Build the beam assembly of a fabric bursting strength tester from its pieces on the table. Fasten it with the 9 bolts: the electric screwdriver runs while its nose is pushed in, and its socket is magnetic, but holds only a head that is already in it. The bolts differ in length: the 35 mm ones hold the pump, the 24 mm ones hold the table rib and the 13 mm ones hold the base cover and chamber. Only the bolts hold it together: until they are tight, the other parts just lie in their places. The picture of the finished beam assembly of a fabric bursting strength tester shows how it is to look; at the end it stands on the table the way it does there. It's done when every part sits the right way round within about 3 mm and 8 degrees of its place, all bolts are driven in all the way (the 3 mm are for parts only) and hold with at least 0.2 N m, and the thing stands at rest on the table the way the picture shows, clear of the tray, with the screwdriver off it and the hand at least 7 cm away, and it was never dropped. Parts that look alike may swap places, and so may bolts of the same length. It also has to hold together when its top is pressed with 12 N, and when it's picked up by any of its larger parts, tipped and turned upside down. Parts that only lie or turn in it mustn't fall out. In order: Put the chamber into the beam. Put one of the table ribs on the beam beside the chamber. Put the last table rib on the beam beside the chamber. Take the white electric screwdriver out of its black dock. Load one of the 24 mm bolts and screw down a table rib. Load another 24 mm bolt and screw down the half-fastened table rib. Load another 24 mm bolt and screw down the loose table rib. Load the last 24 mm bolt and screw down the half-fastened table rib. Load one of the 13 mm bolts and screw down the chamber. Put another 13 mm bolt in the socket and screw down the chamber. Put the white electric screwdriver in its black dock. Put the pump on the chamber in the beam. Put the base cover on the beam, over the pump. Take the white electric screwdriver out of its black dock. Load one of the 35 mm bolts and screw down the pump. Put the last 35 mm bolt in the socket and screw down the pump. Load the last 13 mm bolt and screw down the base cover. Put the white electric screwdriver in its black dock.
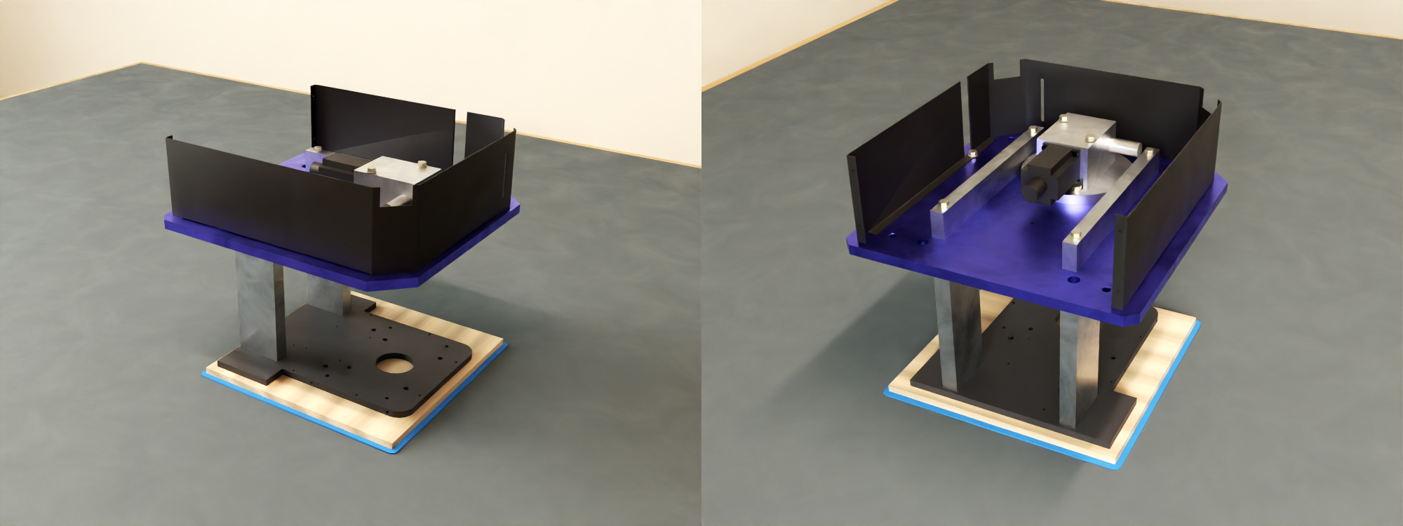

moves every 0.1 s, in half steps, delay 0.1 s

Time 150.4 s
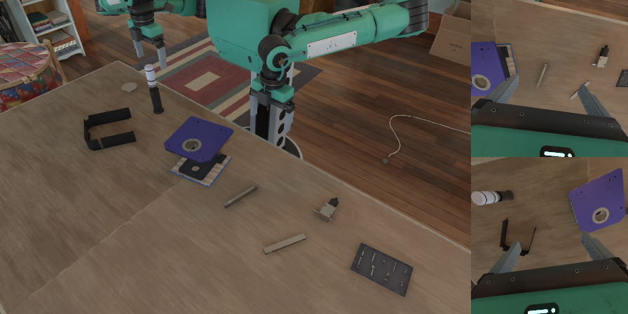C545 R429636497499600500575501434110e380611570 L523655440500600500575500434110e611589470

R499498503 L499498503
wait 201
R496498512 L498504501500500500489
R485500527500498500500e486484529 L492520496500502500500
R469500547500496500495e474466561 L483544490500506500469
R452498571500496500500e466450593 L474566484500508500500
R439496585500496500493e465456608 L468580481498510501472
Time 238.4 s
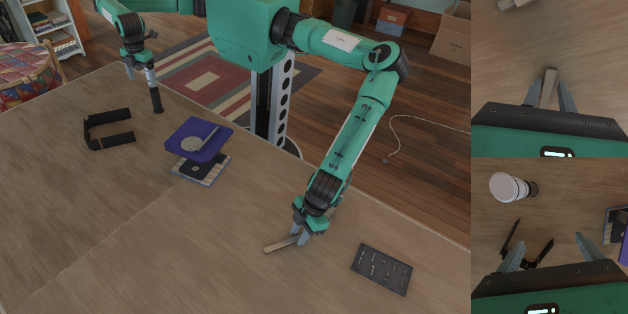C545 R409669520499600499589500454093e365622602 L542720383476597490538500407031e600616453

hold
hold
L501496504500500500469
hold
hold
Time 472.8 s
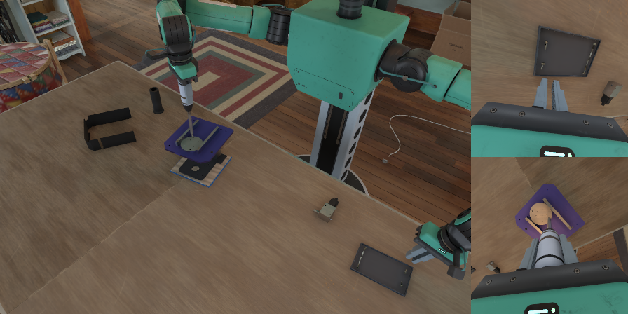C545 R460649463501600501452500587037e440613552 L616710362471594518421466551009e705636406

hold
hold
hold
hold
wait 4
L501498502
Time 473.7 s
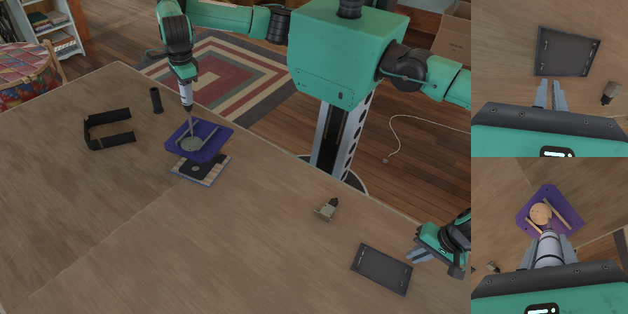C545 R460649463501600501452500588037e440613552 L616710362471594518421466551009e705636406

R501500502 L497508495
R503502501 L492522488
R504502499 L493530490
R503500501 L497530495
R501500504 L500524500500500500500
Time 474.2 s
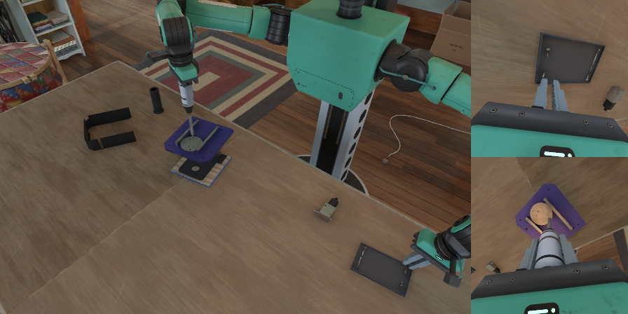C545 R460650463501600501452500587037e440613552 L615715360471594518421466551009e704645405

L502516503
R501500504 L502510503
R501500502 L502508503
R501500502
hold
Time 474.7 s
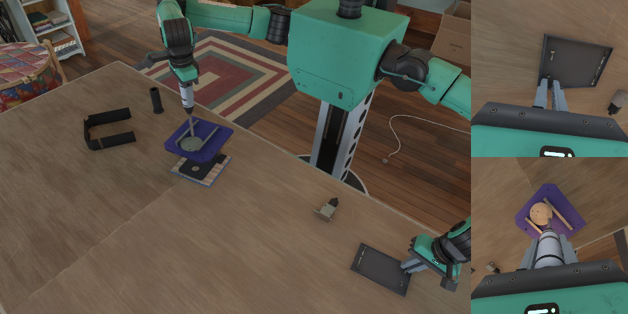C545 R460651463501600501452500587037e440614552 L615720360471594519421466550009e703649405

L501498502
R502498503 L503498501
R502498506 L504500502494500492500
L504502502488500482500
L502504503485500474500
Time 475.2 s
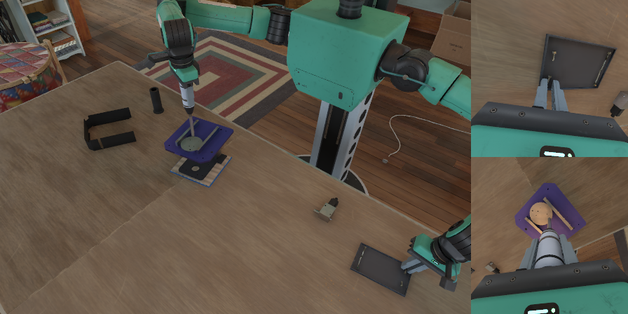C545 R460651463501600501452500588037e440614552 L615720359475595516420470551009e703649405

R498496501 L501504502484500472500
R501498502 L503506501482500474500
R502500503 L502506499482500474500
R502500503 L500504500488500482500
hold
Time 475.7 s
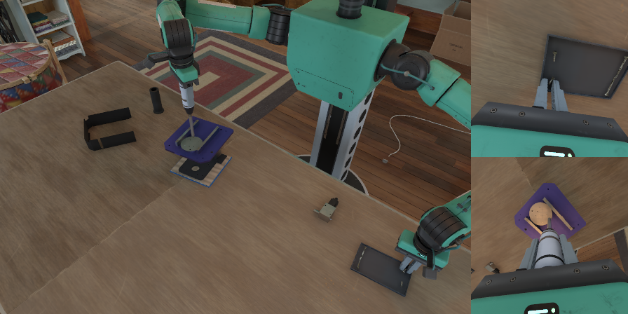C545 R460652464501600501452500587037e440614552 L615721359499600501416498554009e698656403

R501496502500500500500
L503502501500500500503
L503502501500500500503
L503502501500500500496
hold
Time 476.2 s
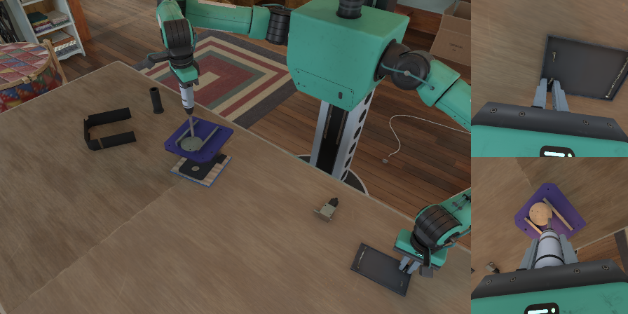C545 R460652464501600501452500587037e440614553 L615721359500600500416500554003e697658403

hold
L501502502500500500495
hold
hold
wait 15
R503498501 L501490504
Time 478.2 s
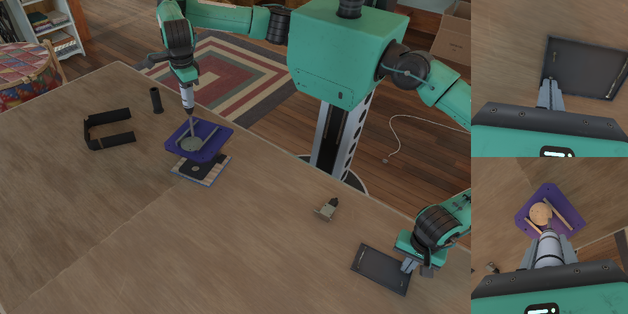C545 R460652464501600501452500587037e440614553 L615721359500600500415500553002e697658403

R503500501 L497472507503496501500
R503502501 L489458512506486501500
R501504502 L479456519508476502500
R501506502 L471466525511468502500
R500506500 L469478526513464501500
